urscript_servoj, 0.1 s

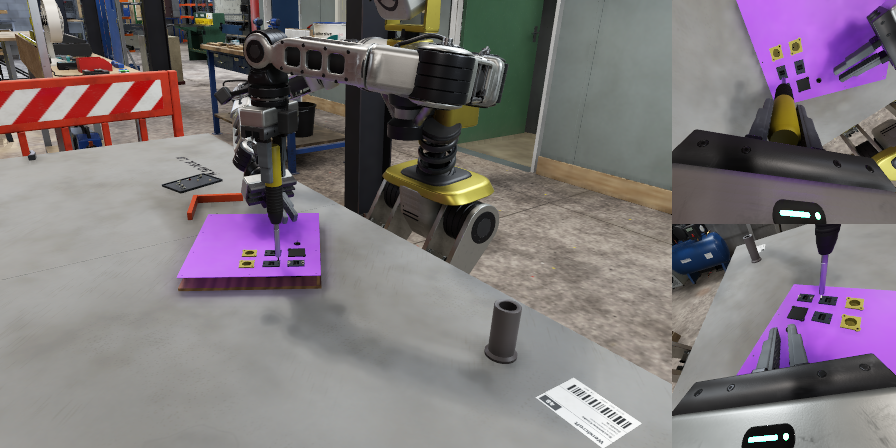R joints 62 44 -94 107 -51 22 -73, 373 25 78, 0 91 -40, 100 0 0, 12. L joints 98 34 -89 97 -82 95 3, 453 128 214, 0 0 -100, -87 -50 0, 30. Torso joints 364. Base. Camera 836 921 485, -50 -77 -39, -84 55 0
servoj([1.0886, 0.7638, -1.6466, 1.8681, -0.8981, 0.3875, -1.2698]) # right
rq_move(226) # right
servoj([1.7191, 0.6016, -1.5552, 1.6884, -1.4360, 1.6555, 0.0457]) # left
rq_move(185) # left
set_torso([0.364])
set_base([0.000, 0.000, 0.0000])

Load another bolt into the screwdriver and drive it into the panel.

rq_move(233) # right
servoj([1.7206, 0.6013, -1.5542, 1.6880, -1.4344, 1.6575, 0.0459]) # left
rq_move(208) # left
set_base([0.000, 0.000, 0.0001])
